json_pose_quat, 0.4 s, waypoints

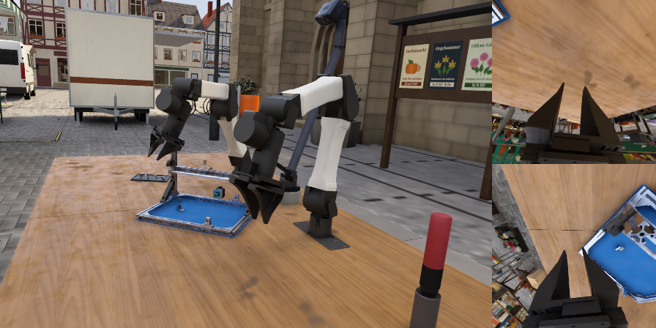R 469 -62 172, 43 -3 -90, -90 -7 -43, 28. L 301 401 114, 32 12 -94, -34 94 1, 34. Camera 655 1112 408, -39 -90 -21, -92 39 5
{"right": {"position": [0.469, -0.062, 0.172], "rotation": [0.141, -0.710, 0.668, -0.172], "gripper": 0.028}, "left": {"position": [0.301, 0.401, 0.114], "rotation": [0.169, -0.170, 0.970, 0.034], "gripper": 0.034}}

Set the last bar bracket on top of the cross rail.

{"right": {"position": [0.449, -0.020, 0.138], "rotation": [0.081, -0.790, 0.579, -0.183], "gripper": 0.029}, "left": {"rotation": [0.168, -0.169, 0.970, 0.033]}}
